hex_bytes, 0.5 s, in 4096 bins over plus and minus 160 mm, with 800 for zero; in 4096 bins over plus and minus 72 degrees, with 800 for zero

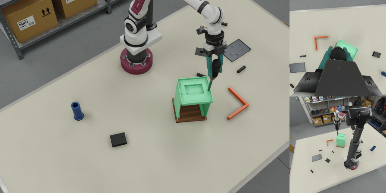R 284 1045 792, 15 94 -31, -89 -1 -46, 36. Camera 2135, 0 84 54, 100 0 0

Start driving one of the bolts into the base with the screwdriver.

7CF7FF87C800800800FFF
